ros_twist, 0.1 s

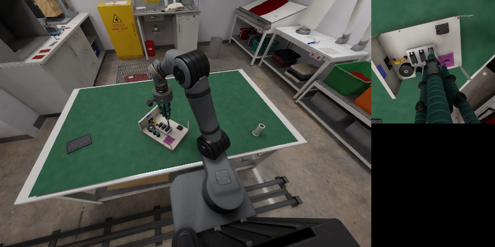R 536 155 177, -2 -1 -100, -27 -96 1, 30. Base. Camera 12 152 772, 58 -13 -80, -22 -98 0

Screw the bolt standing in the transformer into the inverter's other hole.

twist: {linear: {x: -0.001, y: -0.001, z: -0.011}, angular: {x: 0.00, y: 0.00, z: 0.00}}
gripper: {position: 0.000}
cmd_vel: {linear: {x: 0.000, y: 0.000}, angular: {z: 0.00}}
